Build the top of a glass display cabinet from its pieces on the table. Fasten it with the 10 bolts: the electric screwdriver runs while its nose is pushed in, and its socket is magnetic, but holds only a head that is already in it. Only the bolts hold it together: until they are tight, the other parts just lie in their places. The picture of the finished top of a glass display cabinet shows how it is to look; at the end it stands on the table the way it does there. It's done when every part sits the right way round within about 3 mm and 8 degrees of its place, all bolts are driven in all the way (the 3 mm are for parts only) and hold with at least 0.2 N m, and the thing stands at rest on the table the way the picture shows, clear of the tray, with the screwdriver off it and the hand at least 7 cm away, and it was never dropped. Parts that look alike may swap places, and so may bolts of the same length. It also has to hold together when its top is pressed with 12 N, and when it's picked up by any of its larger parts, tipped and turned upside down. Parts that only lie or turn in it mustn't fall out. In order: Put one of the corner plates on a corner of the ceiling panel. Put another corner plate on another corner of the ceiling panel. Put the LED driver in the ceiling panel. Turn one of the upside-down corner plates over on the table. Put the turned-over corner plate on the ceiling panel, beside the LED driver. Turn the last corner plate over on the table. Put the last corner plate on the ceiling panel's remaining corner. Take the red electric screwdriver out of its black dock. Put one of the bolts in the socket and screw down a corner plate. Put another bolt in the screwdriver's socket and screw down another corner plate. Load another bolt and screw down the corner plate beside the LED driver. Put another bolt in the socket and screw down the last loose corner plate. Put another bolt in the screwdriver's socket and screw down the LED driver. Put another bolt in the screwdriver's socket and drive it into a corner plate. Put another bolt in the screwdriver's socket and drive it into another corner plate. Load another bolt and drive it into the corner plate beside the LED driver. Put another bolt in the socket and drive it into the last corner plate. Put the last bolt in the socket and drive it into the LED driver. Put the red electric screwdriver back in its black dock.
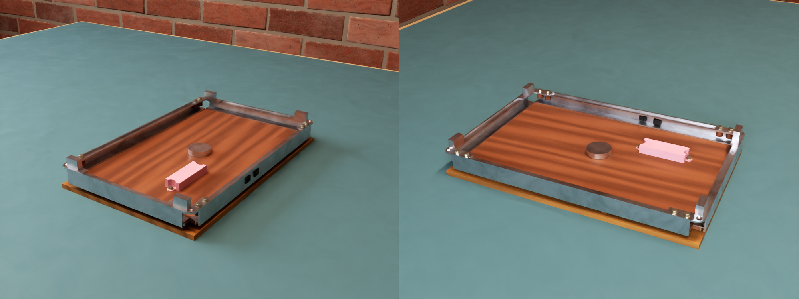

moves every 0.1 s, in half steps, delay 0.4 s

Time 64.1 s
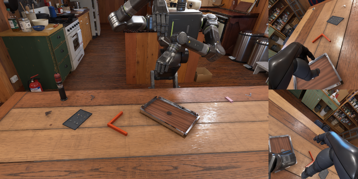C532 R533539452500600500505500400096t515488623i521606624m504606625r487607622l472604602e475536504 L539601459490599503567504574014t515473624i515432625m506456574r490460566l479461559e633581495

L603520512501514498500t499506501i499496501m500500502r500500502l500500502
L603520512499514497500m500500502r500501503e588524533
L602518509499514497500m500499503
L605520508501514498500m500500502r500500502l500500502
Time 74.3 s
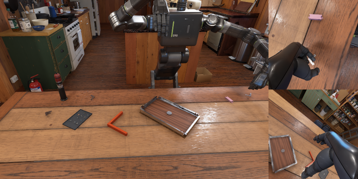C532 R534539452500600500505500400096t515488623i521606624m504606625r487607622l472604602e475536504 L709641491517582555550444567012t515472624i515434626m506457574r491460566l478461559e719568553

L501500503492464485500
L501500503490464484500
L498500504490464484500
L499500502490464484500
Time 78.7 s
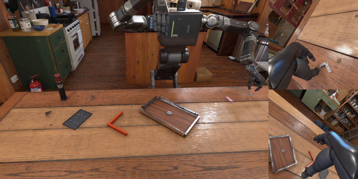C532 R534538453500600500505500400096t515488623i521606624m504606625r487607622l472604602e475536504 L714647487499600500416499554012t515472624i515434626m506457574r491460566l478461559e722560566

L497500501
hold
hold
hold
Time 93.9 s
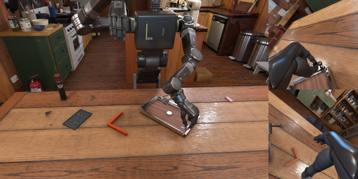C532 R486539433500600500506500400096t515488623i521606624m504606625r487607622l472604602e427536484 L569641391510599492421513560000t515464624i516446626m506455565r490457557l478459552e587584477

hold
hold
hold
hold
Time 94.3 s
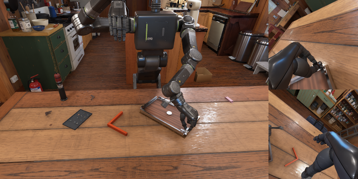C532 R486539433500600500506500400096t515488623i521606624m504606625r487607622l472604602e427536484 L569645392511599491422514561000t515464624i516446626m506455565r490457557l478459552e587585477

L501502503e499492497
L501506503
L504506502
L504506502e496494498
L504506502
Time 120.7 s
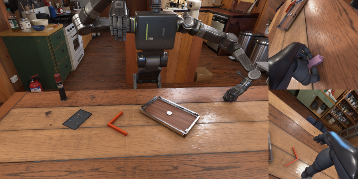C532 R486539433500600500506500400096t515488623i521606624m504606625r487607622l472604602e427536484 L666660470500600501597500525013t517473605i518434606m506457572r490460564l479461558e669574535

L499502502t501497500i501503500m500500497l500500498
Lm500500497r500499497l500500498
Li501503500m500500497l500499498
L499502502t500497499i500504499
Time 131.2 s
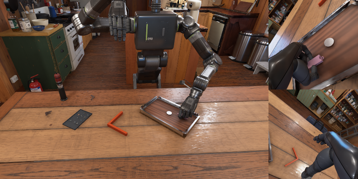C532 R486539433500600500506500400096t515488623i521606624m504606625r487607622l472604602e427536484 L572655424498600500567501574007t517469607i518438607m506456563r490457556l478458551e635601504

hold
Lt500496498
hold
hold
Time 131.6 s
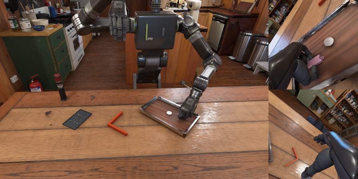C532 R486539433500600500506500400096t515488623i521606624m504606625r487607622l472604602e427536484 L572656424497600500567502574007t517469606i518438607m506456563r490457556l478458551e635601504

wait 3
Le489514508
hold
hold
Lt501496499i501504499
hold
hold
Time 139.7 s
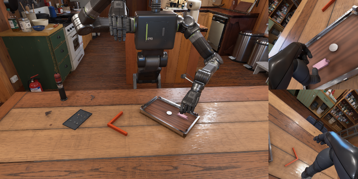C532 R486539433500600500506500400096t515488623i521606624m504606625r487607622l472604602e427536484 L573643424498600500565501576019t517477606i517429607m506456574r490460566l479461559e638599504

L599456525501460498500
L595458528501460498500
L597458529500460500500
L595458528502460501500
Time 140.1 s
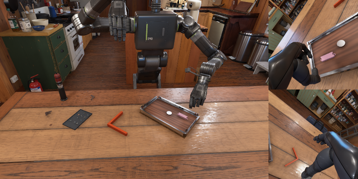C532 R486539433500600500506500400096t515488623i521606624m504606625r487607622l472604602e427536484 L588634427498600500548501588019t517477606i517429607m506456574r490460566l479461559e648595512

L592460526503462499500
L582464524501466498500
L570470520501470498500e531464533
L557476516501476498500
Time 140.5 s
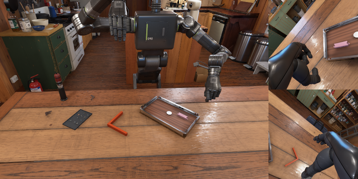C532 R486539433500600500506500400096t515488623i521606624m504606625r487607622l472604602e427536484 L605627432499600500525501597019t517477606i517429607m506456574r490460566l479461559e656591520

L533484509501486498500
hold
hold
hold
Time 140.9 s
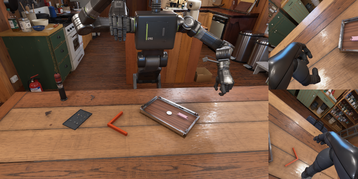C532 R486539433500600500506500400096t515488623i521606624m504606625r487607622l472604602e427536484 L621620436499600500501500600019t517477606i517429607m506456574r490460566l479461559e663584528

hold
hold
hold
hold
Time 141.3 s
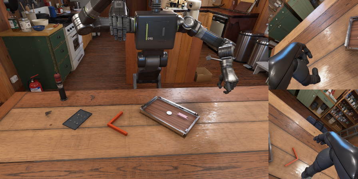C532 R486539433500600500506500400096t515488623i521606624m504606625r487607622l472604602e427536484 L626618438499600500495500600019t517477606i517429607m506456574r490460566l479461559e665582529

L499498502
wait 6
Ri499500500m500493500r500499500
Ri497500500m500467494r500480501l501492504
Ri495500500m501444473r501448487l503463506
Ri495500500m502448456r502437457l507439486
Rm502470460r502456447l507444457
Rm501491477r502484459l505472452
Rm501497492r501498486l501496471
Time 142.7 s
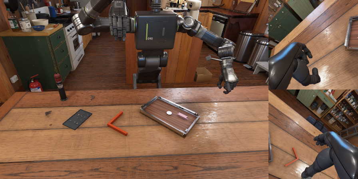C532 R486539433500600500506500400092t515488623i519606624m504586623r487595623l472600605e427536484 L626618438500600500495500600019t517477606i517429607m506456574r490460566l479461559e665582529

Rm500500494r500500498l500501493
Rr500500498l500500498
R501500503501500498500r500501496l500500498
R507502503503498495500l500500498
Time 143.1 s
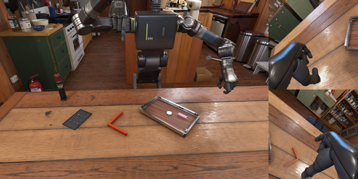C532 R486539433500600500505500400071t515488623i515605624m506543579r490540569l479539562e427536484 L626618438500600500495500600019t517477606i517429607m506456574r490460566l479461559e665582529

R518506504503496488500
R530510508506492483500
R541514511509490476500
R552516516513488468500
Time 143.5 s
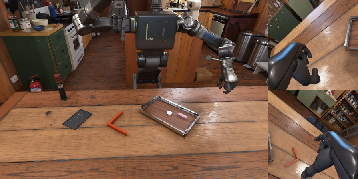C532 R486539433501600501506501400072t515488623i515605624m506544574r490540567l479539560e427536484 L626618438500600500495500600019t517477606i517429607m506456574r490460566l479461559e665582529

R561516520517488459500
R568512526521488452500
R573506533526488446500
R576496541531488440500e500546500
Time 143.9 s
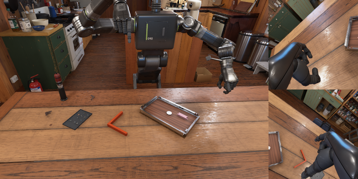C532 R494541435514599506511505401072t515488623i515605624m506544574r490540566l479539560e427539483 L626618438500600500495500600019t517477606i517429607m506456574r490460566l479461559e665582529

R576482545539488432500
R570466549544490426500
R559452548553492421500
R545436546562492417500e499566511
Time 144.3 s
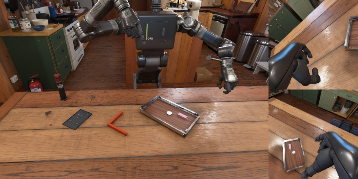C532 R509543441544587523523514404072t515488623i515605624m506544574r490540566l479539560e428547482 L626618438500600500495500600019t517477606i517429607m506456574r490460566l479461559e665582529

R527424537572494415500
R504422524578494415500
R484426510584492418500
R466436493589490421500
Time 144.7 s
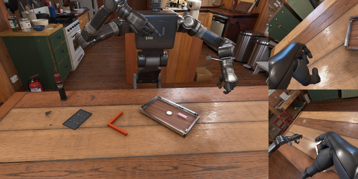C532 R524534451575544549540528413072t515488623i515605624m506544574r490540566l479539560e429557482 L626618438500600500495500600019t517477606i517429607m506456574r490460566l479461559e665581529

R449448476592490424500
R430462457596490424500
R413482441601488424500e509586551
R397508424603486423500
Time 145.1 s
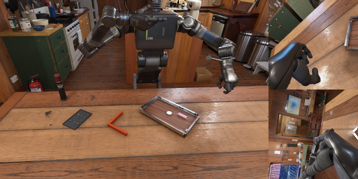C532 R524517455577469556564541435072t515488623i515605624m506544574r490540566l479539560e429572486 L626618438500600500495500600019t517477606i517429607m506456574r490460566l479461559e665581529

R386536414603486423500
R378566408604486421500
R375600409607484420500e511572583
R379630420605484420500
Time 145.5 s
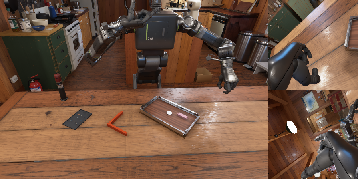C532 R509508444542411517588535468072t515488623i515605624m506544574r490540566l479539560e431589494 L626618438499600500495500600019t517477606i517429607m506456574r490460566l479461559e665582529

R383656433602486420500
R392676453599488419500
R404690474596490420500
R417700498594492419500
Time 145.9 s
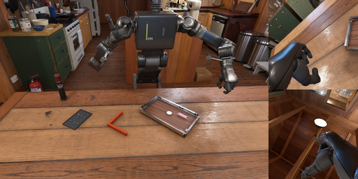C532 R480527421489418443599493492072t515488623i515605624m506544574r490540566l479539560e433607512 L626618438499600500495500600019t517477606i517429607m506456574r490460566l479461559e665582529

R427702523591496422500e512526604
R431696547586500426500e513518602
R429684566583506433500
R421668582581512441500
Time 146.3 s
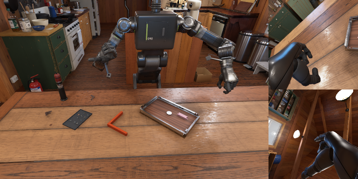C532 R462561413468474409587454483072t515488623i515605624m506544574r490540566l479539560e435614527 L626618438499600500495500600019t517477606i517429607m506456574r490460566l479461559e665582529

R411648593577518450500e487480583
R407624602574522458500
R410600603566524463500
R419578603561524469500e481468553
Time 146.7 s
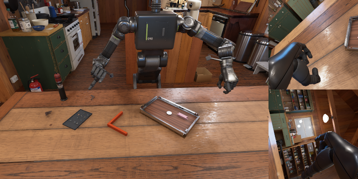C532 R447602423472544415559438449072t515488623i515605624m506544574r490540566l479539560e436617547 L626618438499600500495500600019t517477606i517429607m506456574r490460566l479461559e665582529

R432560600554522475500
R443544595549522477500
R452530586541520480500
R462520575535518482500
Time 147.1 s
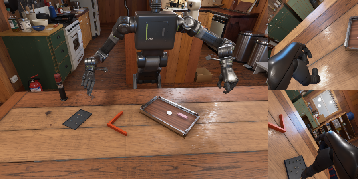C532 R430627445482585450533457416072t515488623i515605624m506544574r490540566l479539560e432611563 L626618438500600500495500600019t517477606i517429607m506456574r490460566l479461559e665582529

R469514565531516486500
R477508553526512488500
R482504542520510492500
R487502532514508493500
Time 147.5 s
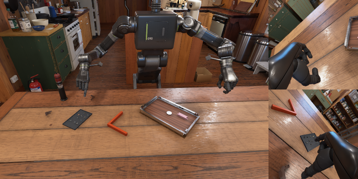C532 R420636465492598480515482403072t515488623i515605624m506544574r490540566l479539560e429605572 L626618438500600500495500600019t517477606i517429607m506456574r490460566l479461559e665582529

R493500519511504496500
R498500508505502498500
hold
hold
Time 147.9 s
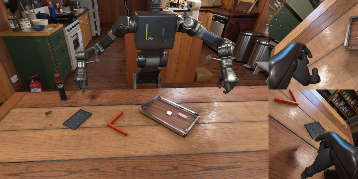C532 R415638476499600497506497400072t515488623i515605624m506544574r490540566l479539560e427601576 L626618438500600500495500600019t517477606i517429607m506456574r490460566l479461559e665582529

hold
hold
hold
hold
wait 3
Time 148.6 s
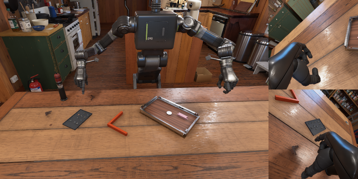C532 R415638478500600500504500400072t515488623i515605624m506544574r490540566l479539560e426600577 L626618438500600500495500600019t517477606i517429607m506456574r490460566l479461559e665582529

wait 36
Rt500501501i500494502
Rt500507502i500487502
Rt500512501i500484501
Rt500512501i500488500
Rt500510500i500491500
Rt500510500i500489500
Rt500511500i500488500
Rt500511500i500489500
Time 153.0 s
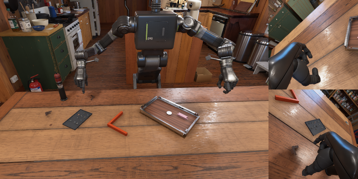C532 R415638478500600500504500400055t515497625i515591626m506544574r490540566l479539560e426600577 L626618438500600500495500600019t517477606i517429607m506456574r490460566l479461559e665582529

Rt500510500i500488500
Rt500509500i500489500
Rt500509500i500494500
Rt500510500i500496500
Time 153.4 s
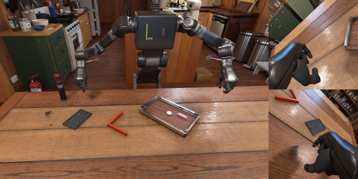C532 R415638478500600500504500400037t515509625i515578626m506544574r490540566l479539560e426600577 L626618438500600500495500600019t517477606i517429607m506456574r490460566l479461559e665582529

Rt500501499i500496499
Rt501511497i502485496m500500498r500500498l500501498
Rt502522493i504476491m500500497r500500497l501500497
Rt502526492i504476490m500500497r500500497l501500497
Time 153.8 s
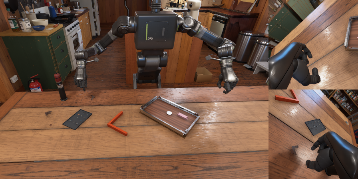C532 R415638478500600500504500400020t515520625i515567626m506544574r490540566l479539560e426600577 L626618438500600500495500600019t517477606i517429607m506456574r490460566l479461559e665582529

Rt502516495i502488495m500500497r500500497l501500497
R503502499500506496500t499490504i497517506m500500503r500500502l500500502
R504506500500516491500t499490504r500500502
R508510502498526486500
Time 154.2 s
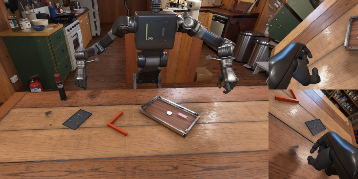C532 R415638478500600500504500400000t516536621i518549620m506544572r490540564l479539558e426600577 L626618438500600500495500600019t517477606i517429607m506456574r490460566l479461559e665582529

R512510503498532481500i498506501r500500502
R511512505497534479500
R509512504496534480500
R509514504496534480500
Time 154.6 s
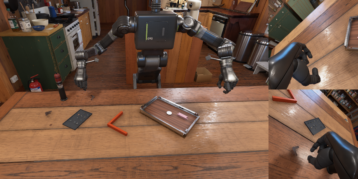C532 R415639478504600500497500400007t515530624i516562625m506544574r490540565l479539559e427601577 L626618438500600500495500600019t517477606i517429607m506456574r490460566l479461559e665582529

R512514503494536480500
R511516505492534480500
R511514505491534482500
R509512504492532485500
